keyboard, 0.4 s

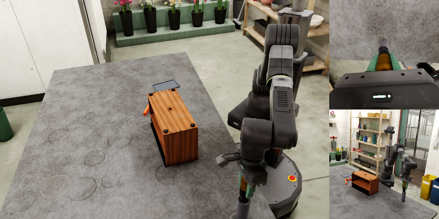R 195 709 533, -1 100 -1, -27 1 96, 32. Base. Camera 867, -5 59 81, 100 8 0

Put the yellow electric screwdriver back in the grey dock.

> f9 s1 x32
